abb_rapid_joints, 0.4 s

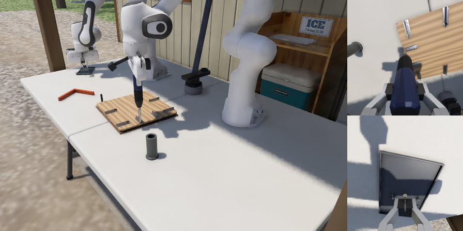R joints -60 21 5 146 -9 14 -112, 331 -716 40, 0 0 -100, 91 -41 0, 2. L joints 15 -8 16 146 4 41 6, 442 135 218, 0 -1 -100, -37 -93 0, 33. Camera 945 966 587, -56 -67 -48, -77 64 0
T_ROB_R: MoveAbsJ [-60.0,20.9,5.3,145.6,-9.2,13.7,-111.8], vmax, fine, tool0;
T_ROB_R: g_MoveTo 1.7;
T_ROB_L: MoveAbsJ [14.9,-7.9,15.7,146.3,3.8,41.3,5.9], vmax, fine, tool0;
T_ROB_L: g_MoveTo 33.4;

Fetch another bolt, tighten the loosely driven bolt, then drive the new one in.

T_ROB_R: MoveAbsJ [-60.3,20.0,5.7,145.7,-8.9,14.6,-112.0], vmax, fine, tool0;
T_ROB_R: g_MoveTo 0.0;
T_ROB_L: MoveAbsJ [14.9,-8.0,15.7,146.4,3.9,41.3,5.9], vmax, fine, tool0;
T_ROB_L: g_MoveTo 0.0;
